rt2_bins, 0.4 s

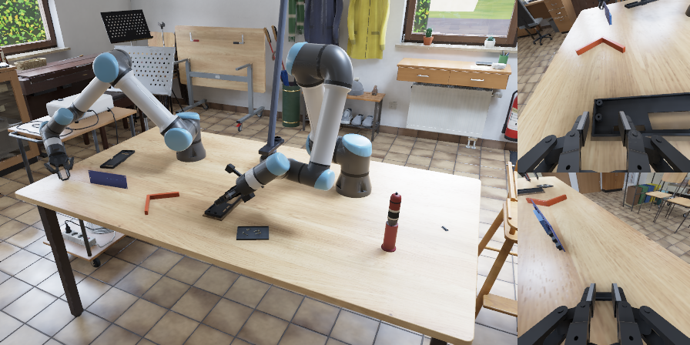R 521 -799 26, 41 73 -56, 87 -49 0, 23. L 475 36 74, 13 -77 -63, -99 -3 -17, 42. Camera 1565 768 819, -79 -42 -44, -46 89 -2

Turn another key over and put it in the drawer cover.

0 131 133 133 82 154 125 205 128 128 128 128 128 128 130
